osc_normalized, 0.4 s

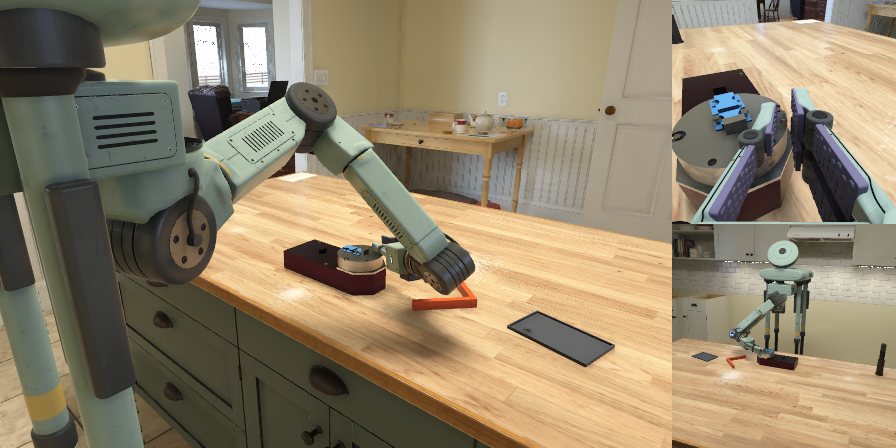R 756 61 850, 42 89 -19, 90 -43 0, 12. Base. Camera 0 -513 1222, 69 65 -32, 69 -73 -1

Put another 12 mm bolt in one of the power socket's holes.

[0.000, 0.000, -0.006, 0.000, 0.000, 0.000, 1.00, 0.000, 0.000, 0.000]
